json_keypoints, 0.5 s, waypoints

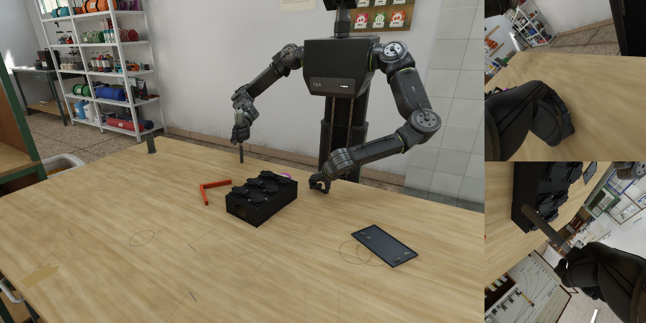R 592 -193 222, 96 -26 -10, 24 96 -16, 0, tips 30 53 86, 17 30 59, 4 26 63, -8 22 59, -18 23 58. L 414 94 -3, -7 2 -100, 35 94 0, 0, tips 15 -32 88, 16 -46 90, 5 -37 59, -8 -34 53, -17 -33 48. Base. Camera 1338 426 577, -72 -55 -42, -59 81 -5
{"right": {"points": [476.6, -162.4, 233.5, 589.5, -202.9, 223.3, 594.3, -183.8, 220.1], "thumb": [29.7, 53.3, 86.0], "index": [16.7, 30.1, 58.8], "middle": [4.3, 26.3, 62.7], "ring": [-7.6, 22.5, 59.0], "little": [-17.6, 22.9, 58.4]}, "left": {"points": [422.4, 90.9, 116.5, 417.4, 103.1, -3.2, 410.5, 84.3, -3.2], "thumb": [14.8, -32.4, 88.4], "index": [16.0, -46.1, 89.7], "middle": [5.5, -36.5, 59.1], "ring": [-8.0, -33.9, 52.9], "little": [-17.4, -32.8, 47.8]}, "base": [0.0, 0.0, 0.000]}

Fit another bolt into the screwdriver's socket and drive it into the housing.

{"right": {"points": [476.1, -162.5, 234.7, 589.0, -202.9, 223.9, 593.8, -183.8, 220.7], "thumb": [28.8, 55.2, 85.3], "index": [15.7, 38.1, 46.8], "middle": [5.1, 38.3, 45.7], "ring": [-8.9, 37.5, 45.0], "little": [-18.9, 34.8, 36.4]}, "left": {"points": [422.0, 90.5, 114.9, 417.0, 102.7, -4.8, 410.1, 83.9, -4.8], "thumb": [14.6, -34.0, 89.4], "index": [16.0, -44.1, 89.7], "middle": [5.5, -36.6, 55.1], "ring": [-8.0, -34.0, 49.6], "little": [-17.3, -33.3, 44.5]}, "base": [0.0, 0.1, 0.000]}
